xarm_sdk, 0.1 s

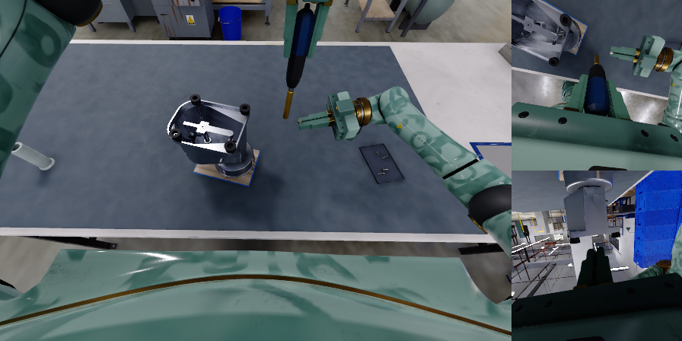R 477 -115 961, -10 98 -20, -98 -13 -14, 3. L 460 -64 1164, 0 0 -100, 0 -100 0, 28. Base. Head 1 62. Camera 131 1 1353, 46 1 -89, 2 -100 0
right.set_servo_cartesian([477.0, -115.0, 961.4, -145.4, 76.1, -48.7])
right.set_gripper_position(22)
left.set_servo_cartesian([460.0, -63.6, 1163.8, -179.8, 0.2, 0.0])
left.set_gripper_position(213)
base.move(0.0, 0.0, 0.0)
head.move(1.2, 62.3)

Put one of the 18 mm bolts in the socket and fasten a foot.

right.set_servo_cartesian([474.4, -89.4, 966.3, -177.2, 81.4, -81.4])
right.set_gripper_position(3)
left.set_servo_cartesian([459.8, -63.6, 1164.7, -179.8, 0.2, 0.0])
left.set_gripper_position(137)
base.move(0.0, -0.1, 0.0)
